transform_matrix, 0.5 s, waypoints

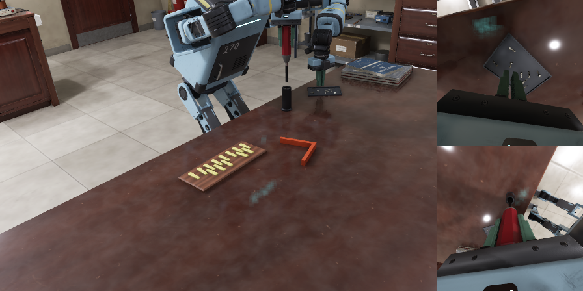R 431 -58 286, 0 0 -100, -85 -53 0, 34. L 440 174 47, 0 -1 -100, 40 92 -1, 7. Base. Camera 1434 -1333 731, -66 58 -48, 69 72 -8
right matrix: 0.534 -0.845 0.001 0.431 -0.845 -0.534 -0.003 -0.058 0.003 0.001 -1.000 0.286; gripper: 0.034
left matrix: -0.917 0.400 -0.001 0.440 0.400 0.917 -0.008 0.174 -0.002 -0.008 -1.000 0.047; gripper: 0.007
base: 0.000 0.000 0.000

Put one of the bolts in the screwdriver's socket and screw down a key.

right matrix: 0.534 -0.845 0.001 0.431 -0.845 -0.534 -0.002 -0.058 0.002 0.001 -1.000 0.287; gripper: 0.000
left matrix: -0.913 0.408 -0.002 0.439 0.408 0.913 -0.008 0.174 -0.002 -0.008 -1.000 0.040; gripper: 0.008
